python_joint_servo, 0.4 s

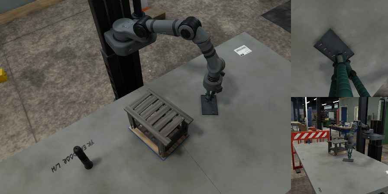R joints -25 1 65 81 -10 40 50, 601 244 42, 0 0 -100, -61 -80 0, 13. Torso joints 801. Base. Camera 1176 -459 1242, -54 26 -80, 53 84 -8
arm.servo_j([-0.440, 0.025, 1.130, 1.406, -0.177, 0.702, 0.880])
arm.gripper.move(0.013)
torso.move(0.801)
base.move(0.000, 0.000, 0.000)

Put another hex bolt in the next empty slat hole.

arm.servo_j([-0.471, 0.007, 1.204, 1.304, -0.186, 0.732, 0.911])
